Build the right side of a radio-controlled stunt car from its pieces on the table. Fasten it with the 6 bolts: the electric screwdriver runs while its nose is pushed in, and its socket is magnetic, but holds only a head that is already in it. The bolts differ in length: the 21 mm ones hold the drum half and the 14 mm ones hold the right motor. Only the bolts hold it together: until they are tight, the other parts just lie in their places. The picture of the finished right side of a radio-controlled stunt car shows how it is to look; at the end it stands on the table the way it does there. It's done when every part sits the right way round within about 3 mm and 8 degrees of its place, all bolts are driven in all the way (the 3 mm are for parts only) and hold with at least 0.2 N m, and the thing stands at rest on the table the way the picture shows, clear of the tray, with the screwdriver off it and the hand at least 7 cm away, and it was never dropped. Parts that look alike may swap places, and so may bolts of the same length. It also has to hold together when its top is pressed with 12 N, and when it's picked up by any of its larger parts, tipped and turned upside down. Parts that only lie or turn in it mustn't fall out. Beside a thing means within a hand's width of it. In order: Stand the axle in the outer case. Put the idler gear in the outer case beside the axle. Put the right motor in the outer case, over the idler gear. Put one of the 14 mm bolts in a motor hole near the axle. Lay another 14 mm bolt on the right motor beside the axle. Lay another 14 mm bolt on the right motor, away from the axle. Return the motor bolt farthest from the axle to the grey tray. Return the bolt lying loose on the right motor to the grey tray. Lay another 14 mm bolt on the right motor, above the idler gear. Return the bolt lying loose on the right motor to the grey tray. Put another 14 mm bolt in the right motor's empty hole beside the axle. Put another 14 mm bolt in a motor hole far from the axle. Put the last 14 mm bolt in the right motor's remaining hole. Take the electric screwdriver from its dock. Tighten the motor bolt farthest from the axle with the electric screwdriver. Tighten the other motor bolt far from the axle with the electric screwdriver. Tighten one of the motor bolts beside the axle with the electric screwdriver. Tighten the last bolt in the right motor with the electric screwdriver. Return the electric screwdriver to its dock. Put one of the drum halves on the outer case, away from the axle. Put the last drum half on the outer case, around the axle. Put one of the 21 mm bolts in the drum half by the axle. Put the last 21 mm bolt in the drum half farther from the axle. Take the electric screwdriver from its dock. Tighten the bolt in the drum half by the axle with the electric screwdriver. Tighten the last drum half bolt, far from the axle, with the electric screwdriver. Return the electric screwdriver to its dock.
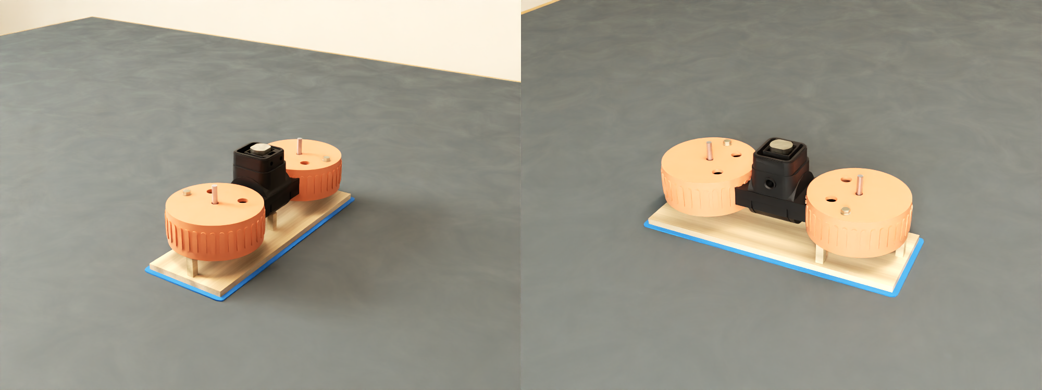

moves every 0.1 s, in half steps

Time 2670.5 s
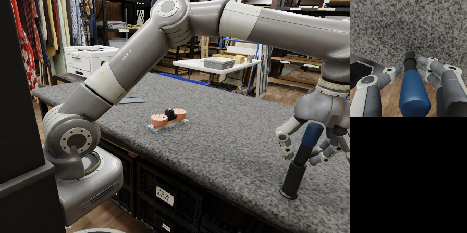C524 R585574368500600509595503470032t500472673i530528676m500528676r470617664e496499405

R501510503t500494502i500504502m500505502r500507494
R502506501i500508502
R500502500m500508502r500508493
Rt500496501m500503500r500504497
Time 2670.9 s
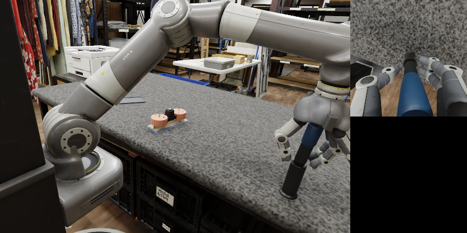C524 R585575368500600509595503470047t500464676i530534678m500535678r470623658e497499405

hold
hold
Rt500504500i500496500m500496500
Rt500505500m500495500
Rt500505500i500496500m500495500
